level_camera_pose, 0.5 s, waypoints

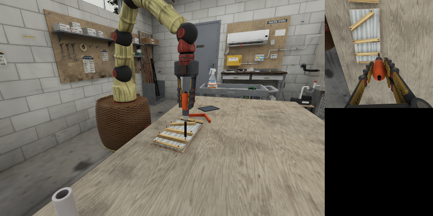R 97 174 621, -1 100 -3, 87 -1 -49, 33. Base. Camera 1141, -1 29 96, 100 3 0
R524543405499600497587499451033 B500500500

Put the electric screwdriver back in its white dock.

R524543405499600498587500451000
